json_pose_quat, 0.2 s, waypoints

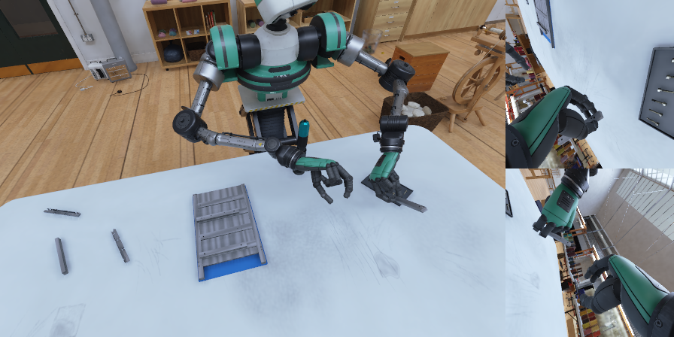R 650 -3 178, 84 16 -52, 21 79 57, 31, tips 15 24 124, 24 70 125, 6 70 125, -10 40 66, -21 39 60. L 638 211 91, 70 35 -62, -14 92 36, 10, tips 15 -34 125, 24 -59 126, 6 -59 126, -11 -43 56, -22 -42 51. Base. Camera 994 -287 694, -69 12 -71, 22 97 -5
{"right": {"position": [0.650, -0.003, 0.178], "rotation": [0.438, 0.236, 0.840, 0.218], "gripper": 0.031, "thumb": [0.015, 0.024, 0.124], "index": [0.024, 0.070, 0.125], "middle": [0.006, 0.070, 0.125], "ring": [-0.010, 0.040, 0.066], "little": [-0.021, 0.039, 0.060]}, "left": {"position": [0.638, 0.211, 0.091], "rotation": [0.388, 0.006, 0.901, 0.194], "gripper": 0.010, "thumb": [0.015, -0.034, 0.125], "index": [0.024, -0.059, 0.126], "middle": [0.006, -0.059, 0.126], "ring": [-0.011, -0.043, 0.056], "little": [-0.022, -0.042, 0.051]}, "base": [0.000, 0.000, 0.000]}

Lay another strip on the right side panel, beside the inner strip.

{"right": {"position": [0.665, 0.057, 0.185], "rotation": [0.480, 0.172, 0.827, 0.236], "little": [-0.021, 0.039, 0.059]}, "left": {"position": [0.675, 0.142, 0.092], "rotation": [0.476, 0.103, 0.841, 0.236], "gripper": 0.000, "thumb": [0.016, -0.048, 0.120], "index": [0.023, -0.053, 0.124], "middle": [0.006, -0.054, 0.123], "ring": [-0.010, -0.042, 0.056], "little": [-0.021, -0.041, 0.052]}, "base": [0.000, 0.000, 0.001]}
